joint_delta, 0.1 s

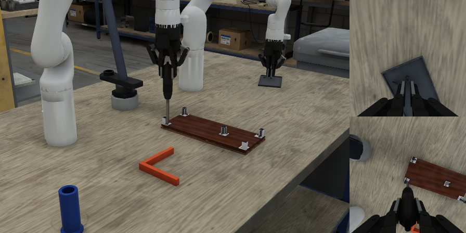R joints 27 14 -32 115 9 53 47, 254 -55 199, 0 1 -100, 93 36 0, 28. L joints -51 35 12 119 -16 28 -17, 258 647 39, 0 -2 -100, 100 1 0, 9. Camera 1074 -1027 571, -58 72 -38, 77 63 1

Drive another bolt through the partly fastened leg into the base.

R500499500499500501500472 L499504498500499496501501
